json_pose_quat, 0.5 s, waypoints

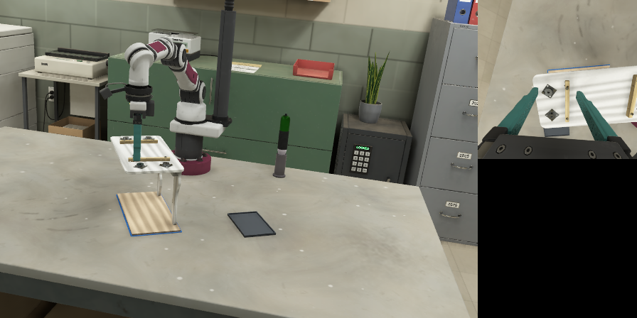R 537 3 228, 0 0 -100, -93 -36 0, 78. Camera 1778 473 669, -94 -15 -32, -19 98 9
{"arm": {"position": [0.537, 0.003, 0.228], "rotation": [0.001, 0.823, -0.568, -0.002], "gripper": 0.078}}

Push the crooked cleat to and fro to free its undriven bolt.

{"arm": {"position": [0.535, 0.003, 0.227], "rotation": [0.005, 0.882, -0.471, 0.003]}}
